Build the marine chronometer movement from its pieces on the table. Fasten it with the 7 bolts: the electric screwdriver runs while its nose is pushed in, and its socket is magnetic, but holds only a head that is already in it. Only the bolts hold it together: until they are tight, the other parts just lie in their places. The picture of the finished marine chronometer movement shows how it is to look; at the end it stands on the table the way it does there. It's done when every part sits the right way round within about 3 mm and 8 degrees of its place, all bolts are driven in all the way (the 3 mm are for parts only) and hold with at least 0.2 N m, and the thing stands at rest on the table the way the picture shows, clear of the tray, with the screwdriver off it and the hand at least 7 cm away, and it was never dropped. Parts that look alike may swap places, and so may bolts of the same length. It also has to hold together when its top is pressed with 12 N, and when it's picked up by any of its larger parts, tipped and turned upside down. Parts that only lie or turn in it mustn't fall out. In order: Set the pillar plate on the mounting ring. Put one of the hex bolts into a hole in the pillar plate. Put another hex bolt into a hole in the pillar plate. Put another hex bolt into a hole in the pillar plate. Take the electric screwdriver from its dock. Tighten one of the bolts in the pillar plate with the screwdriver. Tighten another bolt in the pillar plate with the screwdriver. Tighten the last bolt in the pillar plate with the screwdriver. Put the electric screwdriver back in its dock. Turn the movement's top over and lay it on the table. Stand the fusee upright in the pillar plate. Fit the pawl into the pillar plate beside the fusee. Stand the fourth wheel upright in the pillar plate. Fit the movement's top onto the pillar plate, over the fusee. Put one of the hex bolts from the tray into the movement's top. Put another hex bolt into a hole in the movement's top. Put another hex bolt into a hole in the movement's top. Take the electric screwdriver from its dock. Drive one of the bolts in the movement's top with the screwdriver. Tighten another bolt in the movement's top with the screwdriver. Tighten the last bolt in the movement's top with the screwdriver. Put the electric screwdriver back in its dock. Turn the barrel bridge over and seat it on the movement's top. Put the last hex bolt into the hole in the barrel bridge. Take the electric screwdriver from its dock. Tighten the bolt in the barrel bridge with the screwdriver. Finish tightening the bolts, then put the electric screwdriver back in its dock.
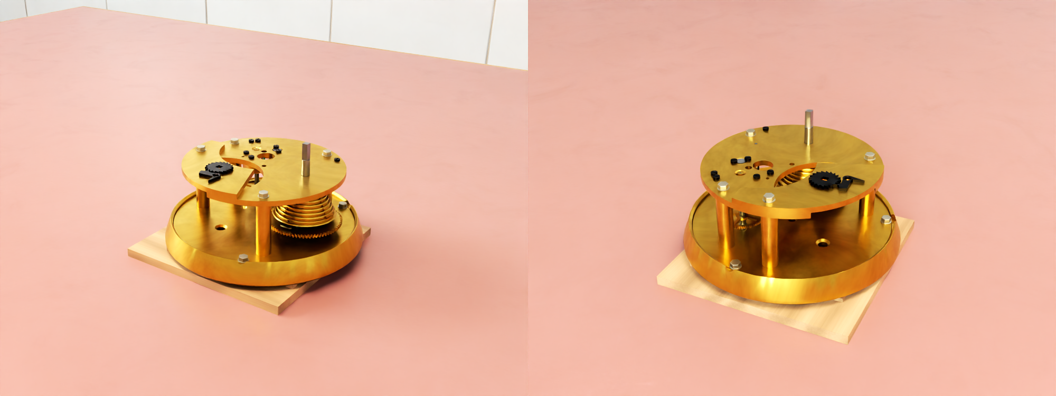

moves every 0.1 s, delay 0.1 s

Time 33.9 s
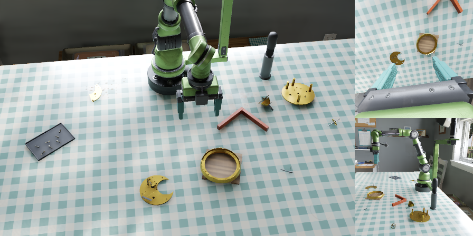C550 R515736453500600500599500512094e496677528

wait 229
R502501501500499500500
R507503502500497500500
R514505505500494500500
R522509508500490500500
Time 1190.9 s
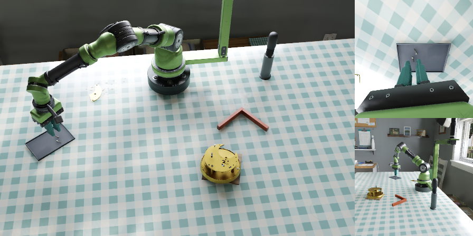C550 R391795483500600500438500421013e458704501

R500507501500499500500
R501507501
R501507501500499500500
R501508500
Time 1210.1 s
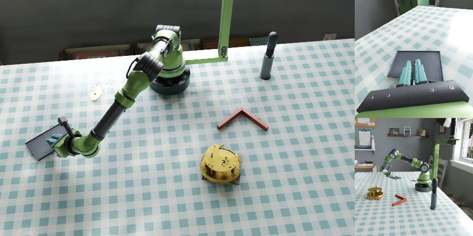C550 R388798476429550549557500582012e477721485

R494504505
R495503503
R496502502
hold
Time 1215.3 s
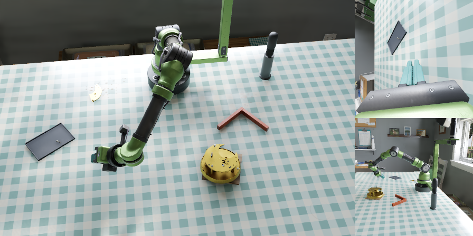C550 R435790449438569539578561515006e501713488

R535496487487512503500
R535496487487512503500
R535496488487512503500
R536497489487513503500
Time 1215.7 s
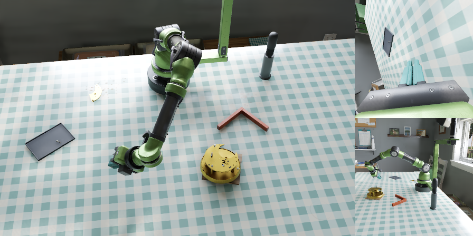C550 R448789444441573536576565492006e506713489

R536497490487513503500
R536497492488513502500
R536496492488513502500
R536496493488513502500
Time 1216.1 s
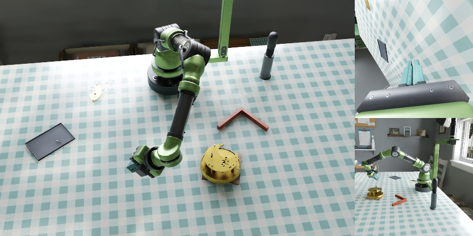C550 R466787440446578532568563462006e514713492

R537496494488513502500
R538496494488514502500
R538496495488514502500e518503507
R538496495488514502500
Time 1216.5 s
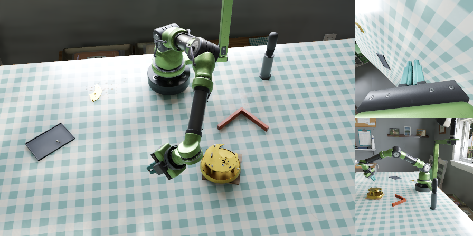C550 R481785437449581528557557440006e519713494

R537496496488514501500
R537496497488514501500
R537496499489514501500
R537496500489514501500
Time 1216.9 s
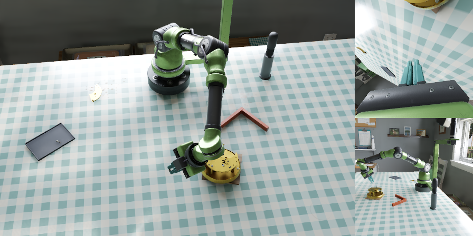C550 R497783436452585524541545421006e526714497

R535495501489515501500
R536495502490515500500
R537496502490515500500
R538496502489515500500
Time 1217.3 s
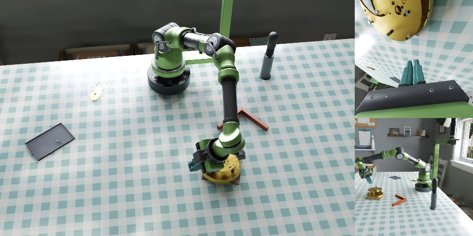C550 R513781437457588520521532407006e531714501

R538496503490515500500
R537496505490515500500
R535496505490515500500
R535496506491515499500
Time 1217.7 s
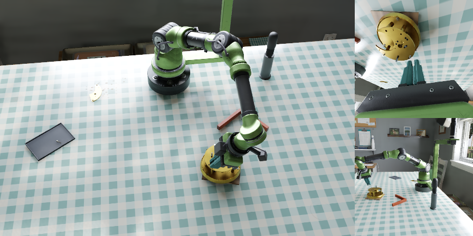C550 R530779439460591515499516401006e537716505

R535497507491515499500
R530501507492514499500
R524506506493512499500
R514510504495508499500
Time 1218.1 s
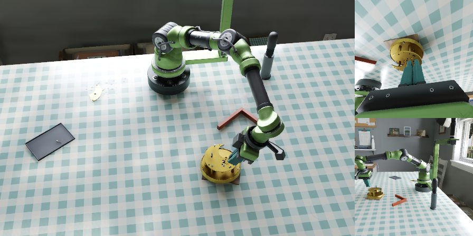C550 R543779441465593512477504403006e542717509

R507512503497505499500
R503511502
R500509500
R499505500
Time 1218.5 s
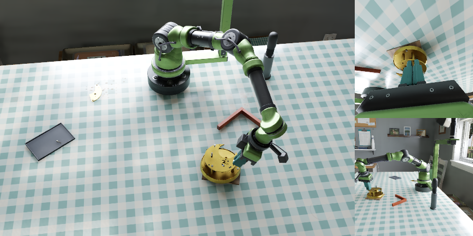C550 R546784443466594510471500404006e544718511

hold
R500500500
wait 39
R501501501
hold
R501502501
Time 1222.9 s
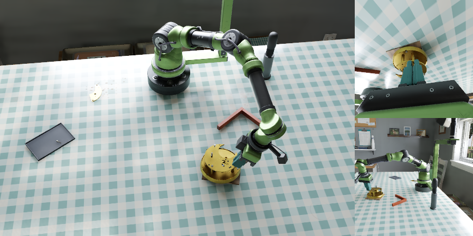C550 R546785443466594510471500404006e545719511

R501503500
hold
R500502500500499501500
R500503500
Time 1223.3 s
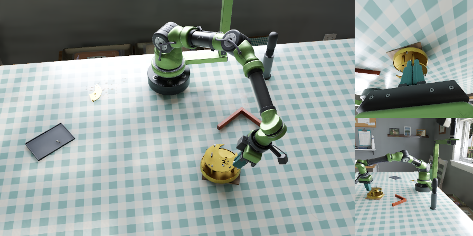C550 R547786443466594510471500404006e545719511

R500503500500500500500
hold
hold
hold
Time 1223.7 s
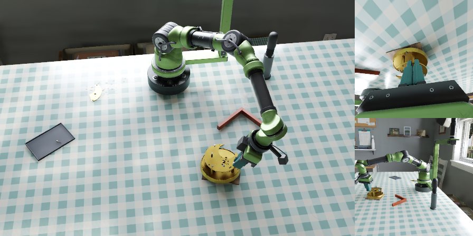C550 R547786443466593510472500404006e545719511

hold
hold
hold
hold
hold
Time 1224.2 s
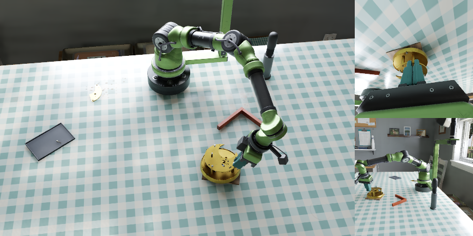C550 R547786443466593510472500404006e545719511

hold
hold
R499501501
hold
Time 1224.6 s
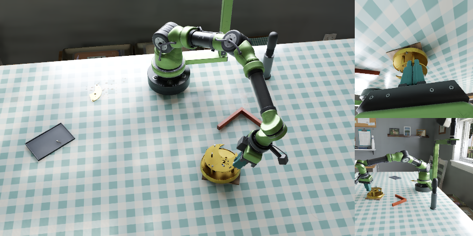C550 R547786443466593510472500404006e545719511

R500500501
R500499501
R500499500
R500500499
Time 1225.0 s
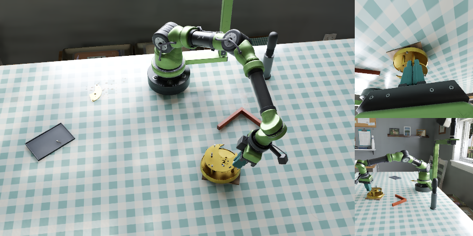C550 R547786443466593510471500404006e545719511

R500501500
R500502500
hold
R500502500
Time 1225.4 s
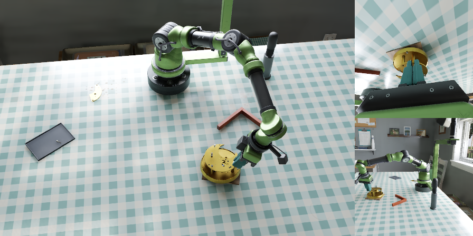C550 R547786443466593510472500404006e545719511

hold
hold
hold
hold
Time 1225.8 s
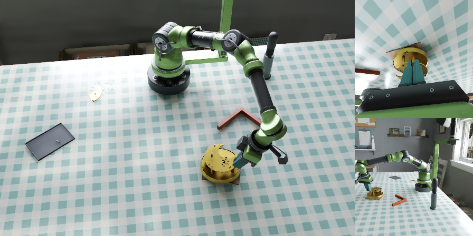C550 R547786443466593510472500404006e545719511

hold
hold
hold
hold
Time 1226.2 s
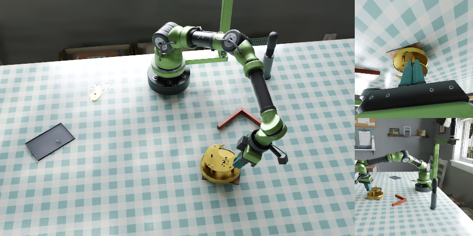C550 R547786443466593510472500404006e545719511

R500501500
R500500500
R500499500
hold
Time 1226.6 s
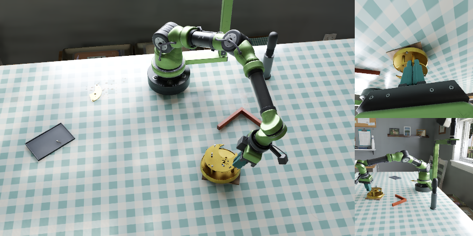C550 R547786443466593510472500404006e545719511

R499499500
hold
R500501500
hold
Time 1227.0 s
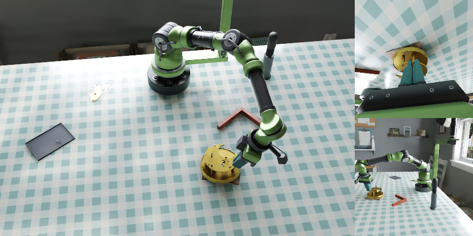C550 R546786443466593510472500404006e545719511

R500502500
R500502500
hold
hold
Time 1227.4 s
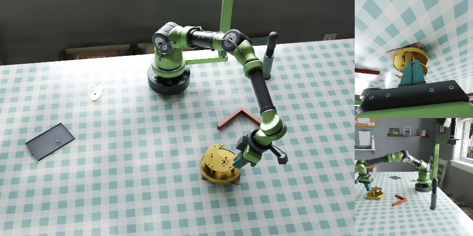C550 R546786443466593510472500404006e545719511

hold
hold
hold
hold
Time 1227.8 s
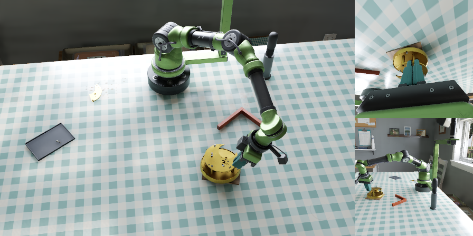C550 R546786443466593510472500404006e545719511

hold
hold
R500501500
hold
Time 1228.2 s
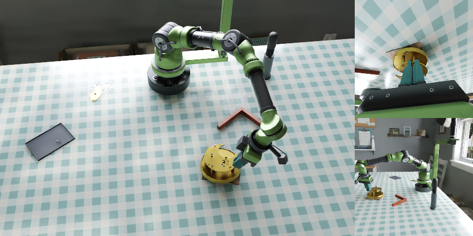C550 R546786443466593510472500404006e545719511

R500500500
R500499500
hold
R500500501
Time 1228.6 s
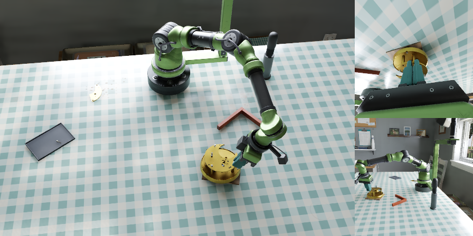C550 R546786443466593510472500404006e545719511

hold
R500501501
R500502500
hold
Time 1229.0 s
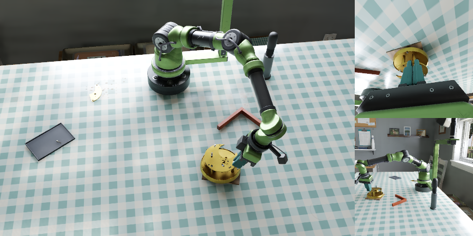C550 R546786443466593510471500404006e545719511

hold
hold
hold
hold
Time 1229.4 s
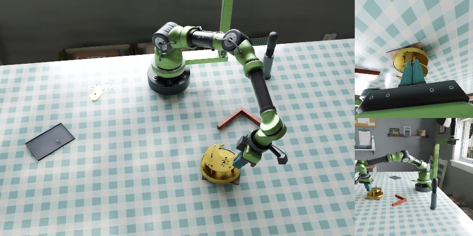C550 R547786443466593510471500404006e545719511

hold
hold
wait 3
R501501500
R500502500
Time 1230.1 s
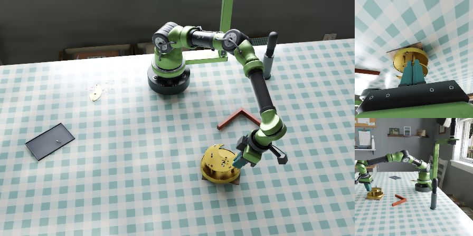C550 R547786443466593510472500404006e545719511

R500503500
hold
R500502500
hold
